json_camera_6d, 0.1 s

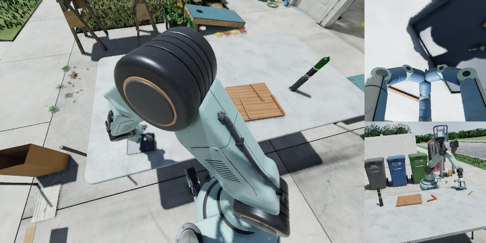R -236 62 677, -5 14 99, -78 61 -13, 0, tips 0 -9 132, 7 4 133, -7 4 132. Base. Head -14 62. Camera 650, 0 -47 -88
{"arm": {"position": [-0.236, 0.062, 0.677], "rotation": [0.621, 0.779, -0.081, -0.782, 0.610, -0.131], "gripper": 0.000, "thumb": [0.000, -0.009, 0.132], "index": [0.007, 0.004, 0.133], "middle": [-0.007, 0.004, 0.132]}, "base": [0.000, 0.000, 0.000], "head": [-0.245, 1.081]}

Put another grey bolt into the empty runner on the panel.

{"arm": {"position": [-0.237, 0.061, 0.677], "rotation": [0.619, 0.782, -0.070, -0.783, 0.609, -0.125], "gripper": 0.000, "thumb": [0.000, -0.005, 0.129], "index": [0.004, 0.002, 0.131], "middle": [-0.002, 0.001, 0.129]}, "base": [0.000, 0.000, 0.000], "head": [-0.247, 1.079]}
